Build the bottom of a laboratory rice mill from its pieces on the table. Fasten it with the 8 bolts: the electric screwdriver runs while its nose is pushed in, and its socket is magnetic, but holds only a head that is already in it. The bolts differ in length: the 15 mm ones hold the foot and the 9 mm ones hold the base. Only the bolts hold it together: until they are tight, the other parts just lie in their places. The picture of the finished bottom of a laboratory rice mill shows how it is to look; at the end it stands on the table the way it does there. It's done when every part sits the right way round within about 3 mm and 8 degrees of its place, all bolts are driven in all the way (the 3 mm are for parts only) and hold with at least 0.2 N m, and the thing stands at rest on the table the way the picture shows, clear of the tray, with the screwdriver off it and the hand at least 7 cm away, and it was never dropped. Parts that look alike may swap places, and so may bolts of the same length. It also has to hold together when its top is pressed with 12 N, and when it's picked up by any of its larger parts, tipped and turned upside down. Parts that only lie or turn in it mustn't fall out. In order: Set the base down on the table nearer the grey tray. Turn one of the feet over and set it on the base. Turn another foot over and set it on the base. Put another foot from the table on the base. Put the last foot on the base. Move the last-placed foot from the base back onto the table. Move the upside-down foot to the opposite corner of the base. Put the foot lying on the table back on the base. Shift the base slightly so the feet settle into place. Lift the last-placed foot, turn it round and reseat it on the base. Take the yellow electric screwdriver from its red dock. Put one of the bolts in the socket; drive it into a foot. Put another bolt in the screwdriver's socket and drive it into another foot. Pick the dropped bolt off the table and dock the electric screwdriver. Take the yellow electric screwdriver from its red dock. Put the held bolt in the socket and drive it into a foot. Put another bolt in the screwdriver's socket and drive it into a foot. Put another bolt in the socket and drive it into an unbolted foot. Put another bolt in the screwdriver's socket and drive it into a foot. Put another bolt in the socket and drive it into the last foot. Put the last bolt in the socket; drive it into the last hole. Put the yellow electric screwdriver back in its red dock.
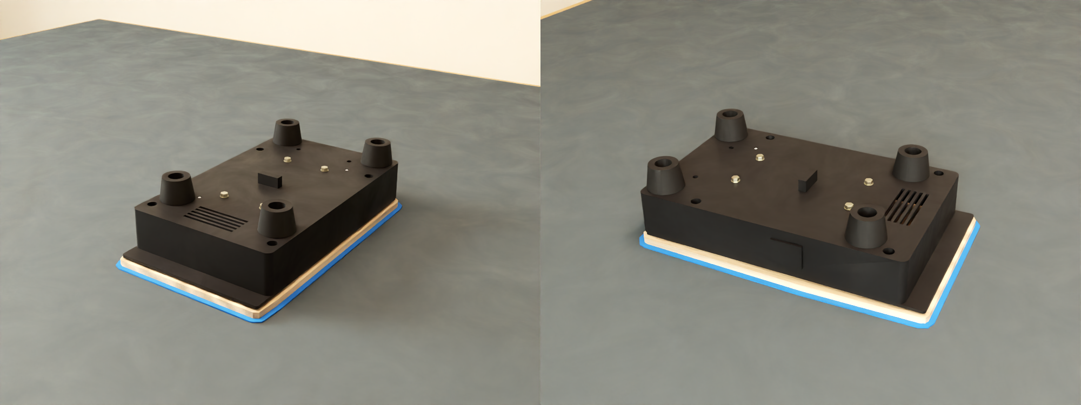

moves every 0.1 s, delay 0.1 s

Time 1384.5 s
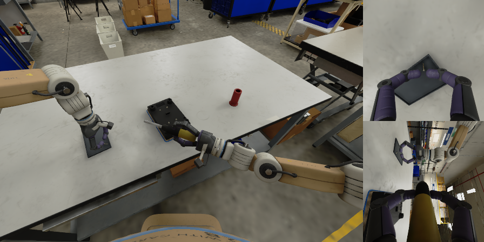C550 R491600327409497541503400499022t500479629i500518631e603584274 L417634336500600501494501400005t500512628i500490628e391539296 E500550

L501507498501497501500t500505504i500492506
L500505498500499500500t500506505
L500503499
hold
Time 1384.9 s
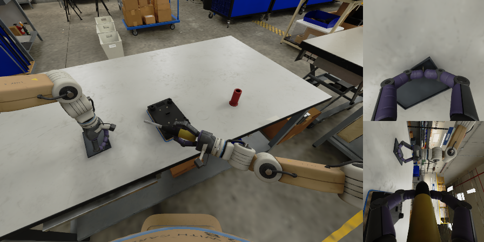C550 R491600327409497541503400499022t500479629i500518631e603584274 L417637336499600501499501400003t500511629i500491629e392541297 E500550

hold
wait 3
L500499498
L500500498
L501501499
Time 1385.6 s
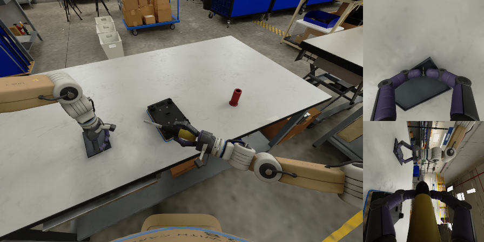C550 R491600327409497541503400499022t500479629i500518631e603584274 L417638336499600501499501400009t500513630i500487631e392541297 E500550

L501501499
L500501499
hold
hold
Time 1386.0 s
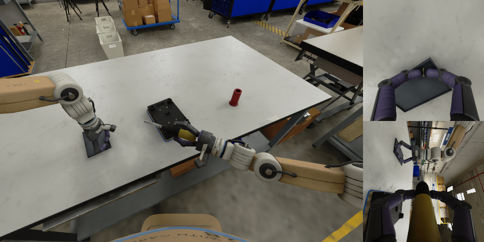C550 R491600327409497541503400499022t500479629i500518631e603584274 L417639337500600501498501400008t500513630i500488629e392542297 E500550

L500501498
Lt500498499i500500501
Lt500496498i500503499
Lt500495498i500506498
L501500498t500496498i500505498
L501497498t500497499i500504499
L500498498
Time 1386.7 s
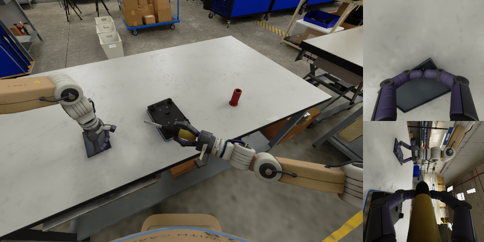C550 R491600327409497541503400499022t500479629i500518631e603584274 L417639336500600501499501400000t500509628i500493628e392542297 E500550

L500502499t500499500i500501500
L500503499t500500501i500500501
Lt500501501i500497502
Lt500501502
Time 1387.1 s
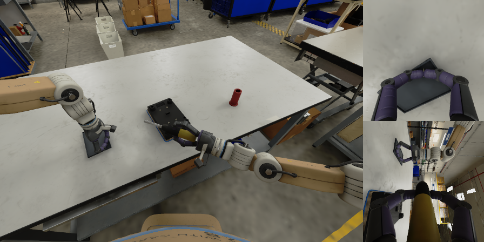C550 R491600327409497541503400499022t500479629i500518631e603584274 L417639337500600501499501400000t500508628i500493628e392542297 E500550

Lt500500501i500499501
L500501498t500498500i500502500
Lt500497499i500503499
Li500504499
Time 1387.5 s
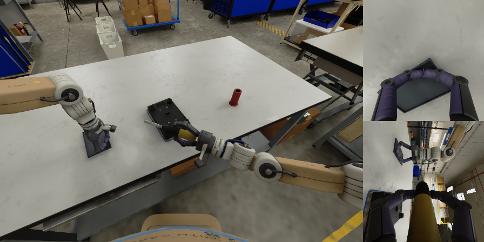C550 R491600327409497541503400499022t500479629i500518631e603584274 L417639337500600501498501400000t500508629i500493628e392542297 E500550

Lt500497499
hold
hold
Li500504498e499535493
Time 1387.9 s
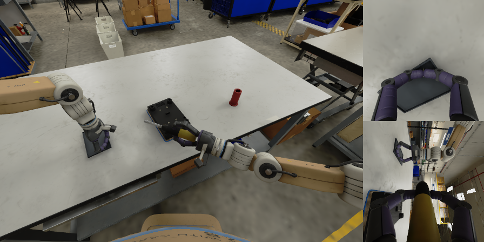C550 R491600327409497541503400499022t500479629i500518631e603584274 L417639336500600501499501400000t500507629i500493629e392542297 E500550

hold
L498501496i500504498
L498499498t500497499
L496499498e501495502
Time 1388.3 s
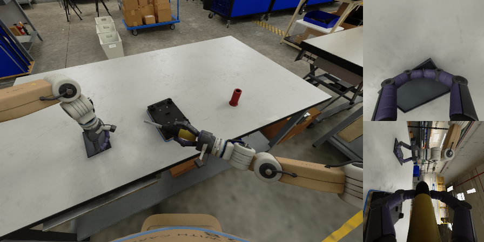C550 R491600327409497541503400499022t500479629i500518631e603584274 L417639336500600501498501400000t500507629i500493629e391551295 E500550

L494498499i500505498
L493498499
L494499499t500498499i500504498
Lt500499499i500501499
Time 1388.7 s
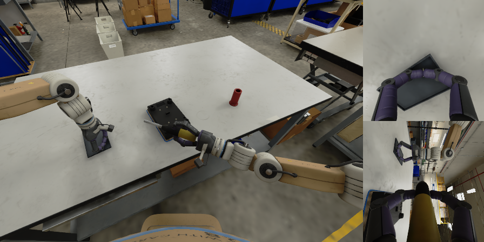C550 R491600327409497541503400499022t500479629i500518631e603584274 L415639336499600501498501400000t500507629i500493629e390549294 E500550

Lt500501500i500499500
L500499499t500503500i500497500
Lt500504500i500496500
Lt500504500
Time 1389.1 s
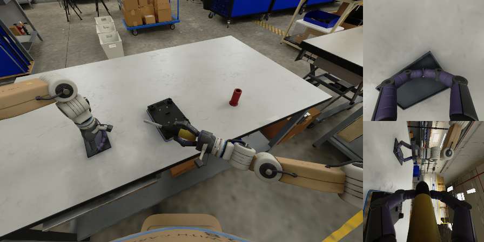C550 R491600327409497541503400499022t500479629i500518631e603584274 L414639336499600501499501400000t500508629i500492629e390549294 E500550

hold
hold
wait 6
L501499498
L501500498
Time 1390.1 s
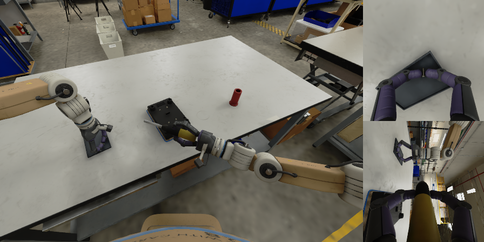C550 R491600327409497541503400499022t500479629i500518631e603584274 L414639336499600501498501400006t500512629i500489629e390549294 E500550

L500501499
L500501499
Lt500500501i500500501
L500501499
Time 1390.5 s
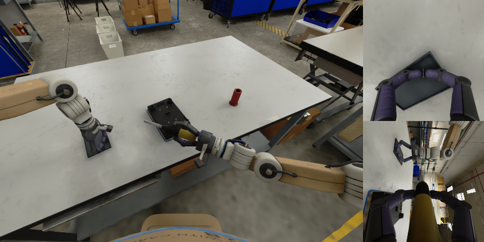C550 R491600327409497541503400499022t500479629i500518631e603584274 L414639337500600501499501400005t500512628i500490629e389549294 E500550

hold
Lt500499502i500500502
Lt500500501i500500501
Lt500498500i500503499
Lt500497499i500505498
hold
Lt500498500i500504499
Lt500499501i500501500
